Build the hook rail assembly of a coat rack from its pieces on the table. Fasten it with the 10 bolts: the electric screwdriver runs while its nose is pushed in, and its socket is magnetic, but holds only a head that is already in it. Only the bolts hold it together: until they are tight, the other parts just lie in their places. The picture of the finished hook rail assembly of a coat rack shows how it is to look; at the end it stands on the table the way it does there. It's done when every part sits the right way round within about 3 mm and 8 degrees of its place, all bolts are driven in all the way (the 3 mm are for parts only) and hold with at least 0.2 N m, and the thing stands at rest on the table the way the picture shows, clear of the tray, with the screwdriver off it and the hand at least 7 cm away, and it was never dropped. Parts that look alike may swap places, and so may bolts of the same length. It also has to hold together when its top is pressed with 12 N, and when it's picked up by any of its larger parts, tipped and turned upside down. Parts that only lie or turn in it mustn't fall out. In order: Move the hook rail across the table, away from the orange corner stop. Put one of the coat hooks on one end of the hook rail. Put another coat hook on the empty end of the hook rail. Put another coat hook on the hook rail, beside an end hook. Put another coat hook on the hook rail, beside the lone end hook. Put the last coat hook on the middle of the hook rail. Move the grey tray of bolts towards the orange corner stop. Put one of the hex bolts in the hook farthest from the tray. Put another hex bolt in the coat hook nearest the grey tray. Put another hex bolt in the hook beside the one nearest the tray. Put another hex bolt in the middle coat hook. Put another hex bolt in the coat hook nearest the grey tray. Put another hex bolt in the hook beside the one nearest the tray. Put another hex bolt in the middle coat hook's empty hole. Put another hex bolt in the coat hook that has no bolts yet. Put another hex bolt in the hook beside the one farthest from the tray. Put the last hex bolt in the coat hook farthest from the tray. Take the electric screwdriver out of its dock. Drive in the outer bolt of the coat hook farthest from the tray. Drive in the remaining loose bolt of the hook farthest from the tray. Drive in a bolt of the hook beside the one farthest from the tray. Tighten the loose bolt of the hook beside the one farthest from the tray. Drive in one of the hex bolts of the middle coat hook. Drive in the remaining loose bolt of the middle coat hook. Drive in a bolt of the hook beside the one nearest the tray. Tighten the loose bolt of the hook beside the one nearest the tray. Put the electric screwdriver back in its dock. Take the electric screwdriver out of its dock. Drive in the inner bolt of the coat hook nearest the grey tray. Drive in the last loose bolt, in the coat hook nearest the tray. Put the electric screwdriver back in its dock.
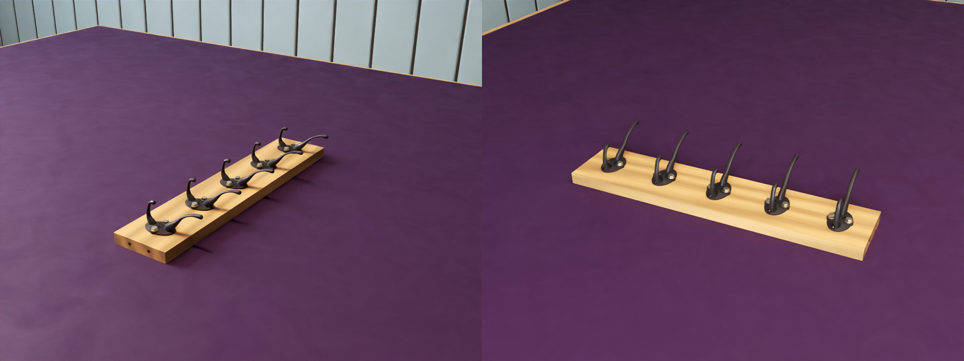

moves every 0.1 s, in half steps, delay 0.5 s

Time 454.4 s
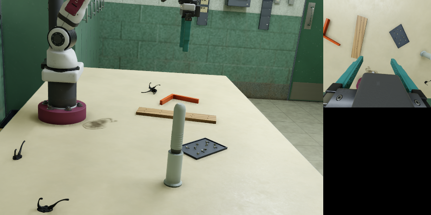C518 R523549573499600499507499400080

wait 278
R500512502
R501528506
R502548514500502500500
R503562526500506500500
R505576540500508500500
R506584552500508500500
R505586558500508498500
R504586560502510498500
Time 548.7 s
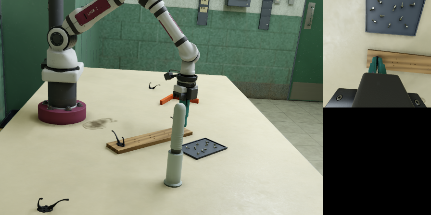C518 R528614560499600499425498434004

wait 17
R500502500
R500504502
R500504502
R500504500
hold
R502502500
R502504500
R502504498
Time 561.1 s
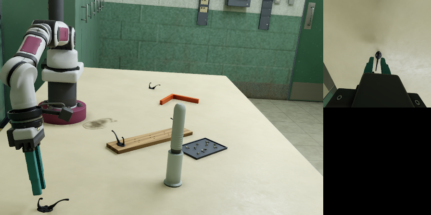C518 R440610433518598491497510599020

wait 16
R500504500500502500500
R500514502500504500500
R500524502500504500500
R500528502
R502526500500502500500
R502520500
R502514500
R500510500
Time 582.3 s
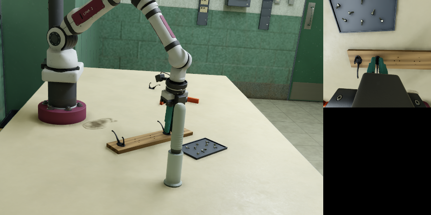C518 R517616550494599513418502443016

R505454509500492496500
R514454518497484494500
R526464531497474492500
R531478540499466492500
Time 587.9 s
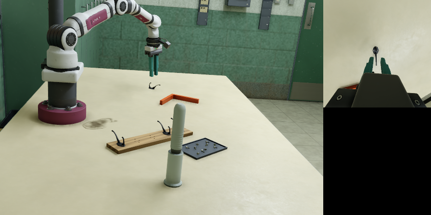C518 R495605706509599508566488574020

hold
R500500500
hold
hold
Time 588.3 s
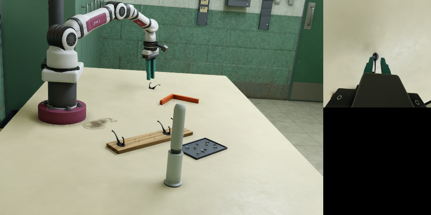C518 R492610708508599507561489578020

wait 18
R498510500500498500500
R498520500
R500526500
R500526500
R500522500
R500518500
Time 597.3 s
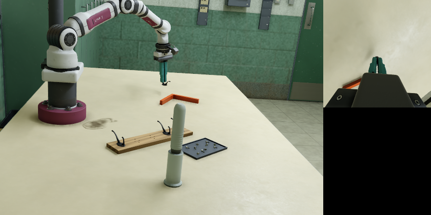C518 R508609694510599508580487558004

R539494412500538500500
R537494413500538500500
R531494413500538500500
R525496412498538500500
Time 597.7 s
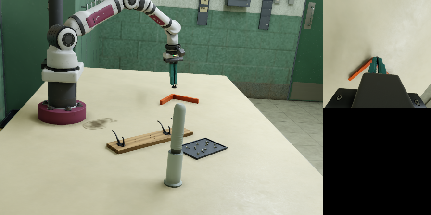C518 R521606676512599505594487530004

R524494414500538500500
R524496414500536500500
R522496415500538502500
R515496413500538502500
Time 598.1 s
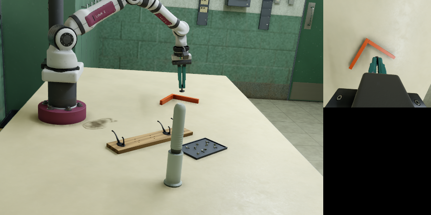C518 R530605658513599504599487503004

R511496412500538500500
R507496414500538500500
R503496415500538500500
R499496415500538500500
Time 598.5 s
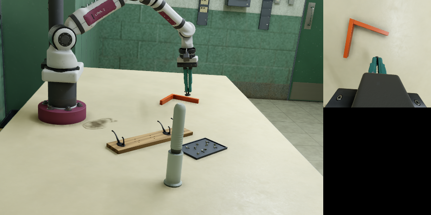C518 R535604640513599501596487476004

R493498414500536500500
R489498415500536502500
R488498417500538502500
R486498419500538500500
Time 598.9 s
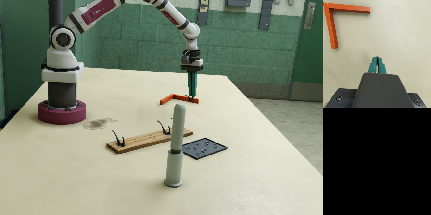C518 R539603622513599499586488450004

R482498422500538500500
R480500422500538500500
R478500424500538502500
R476498424500538502500
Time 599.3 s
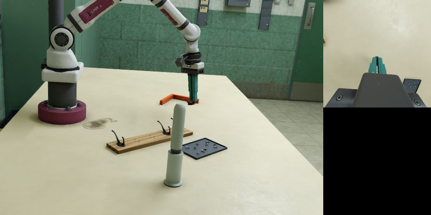C518 R538602604512599497570489429004

R470498425500538502500
R465500428500538500500
R463500432500538500500
R462502434500538502500
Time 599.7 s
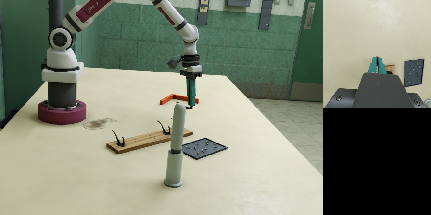C518 R535602587511599495547490412004

R458502437500536502500
R456504439500536502500
R454504441500538500500
R455502443500538500500
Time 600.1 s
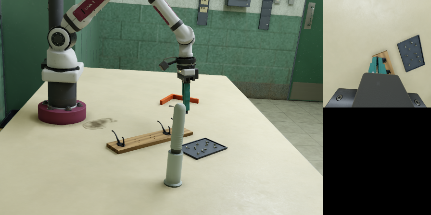C518 R529602571510599494521492403004

R451504448500538502500
R447504450500538502500
R445506450500538502500
R445508450502538502500
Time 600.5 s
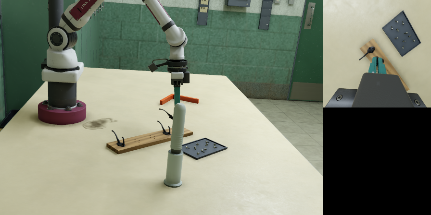C518 R521602557508599493495493400004

R444510455502538504500
R443510461500536504500
R445518467500534504500
R454526473503530506500
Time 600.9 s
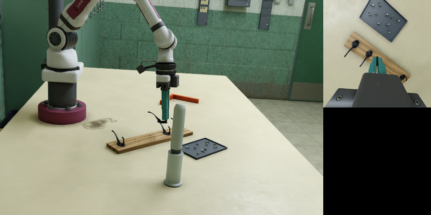C518 R511603545506599492467494406004

R472534483503520506500
R489536491503510506500
R498528496
R500516500
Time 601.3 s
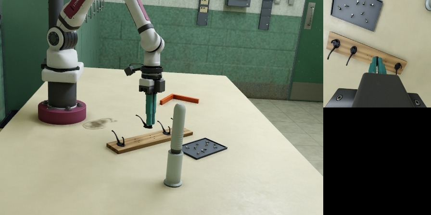C518 R499605535503600493443496418004

R500508502
hold
R500500500
hold
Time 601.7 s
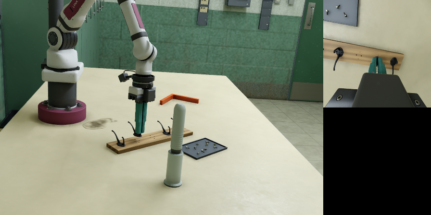C518 R493612531498600495431495428004

hold
hold
hold
hold
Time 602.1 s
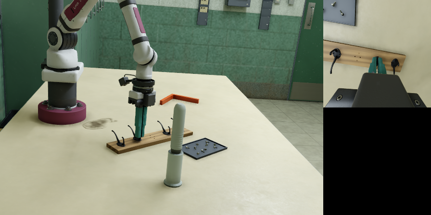C518 R493614531498600495431495428004

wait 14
R500502498
R500504498
R500506498
hold
R500504500
R502504500
R502504498
hold
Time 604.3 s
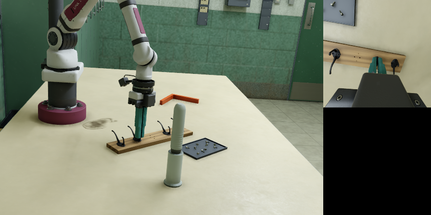C518 R493614531498600495431495428004

R502506498
hold
hold
R500506500
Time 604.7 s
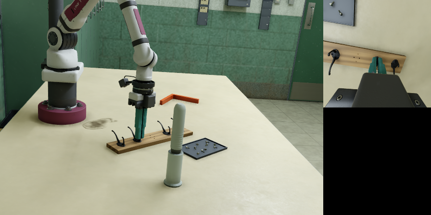C518 R493615530498600495431495428004

hold
hold
hold
hold
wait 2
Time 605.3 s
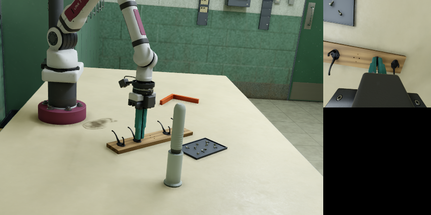C518 R493615530498600495431495428004

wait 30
R500506500500500500514
R500506500500500500511
hold
hold
R502498500
R500486500
R500470500500498500515
R501460508498494498500
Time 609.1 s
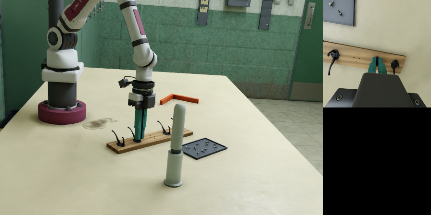C518 R493616530498600495431495428013

R504458518498490498500
R512464533500480500500
R522472544502468500500
R527480551502462502500
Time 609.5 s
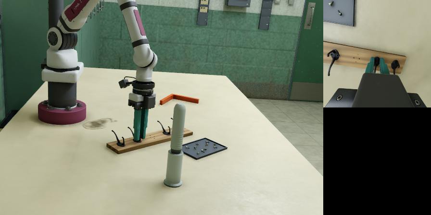C518 R493615530498600495431495428015

R531486551502462504500
R531492553502462504500
R529496553502462502500
R527496555504462501500
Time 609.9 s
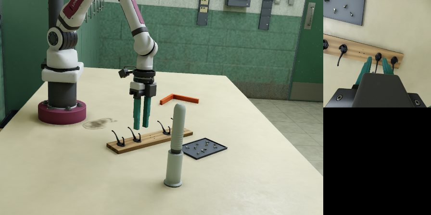C518 R493607533499600494435495424030

R529494557504464503500
R527496557504464503500
R525496557504462501500
R523496558504462501500
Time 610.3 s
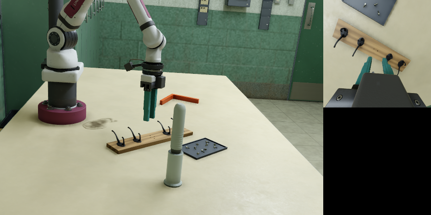C518 R500603545499600494461494408030

R524496560504462501500
R522496562504462501500
R520494562504462503500
R518496562502462504500
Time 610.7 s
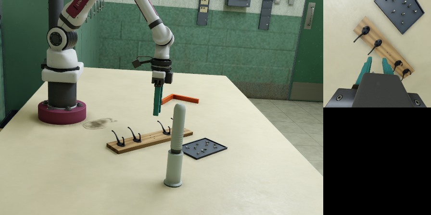C518 R506602557498600495486495401030

R516498563504462501500
R514496563504464501500
R514496565504464501500
R512496565504462503500
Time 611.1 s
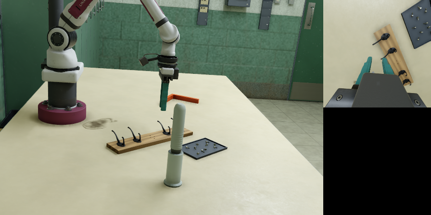C518 R510601570498600496514497401030

R508496567504462503500
R505498568504462503500
R503500568504462501500
R501498568504462501500
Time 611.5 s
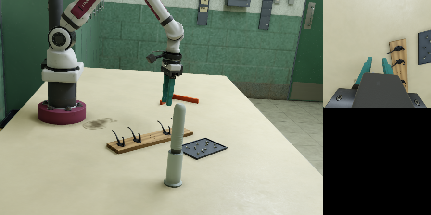C518 R513600584496600497541499409030

R497498571504464503500
R495498571504464503500
R493500571506462503500
R491500570506462503500
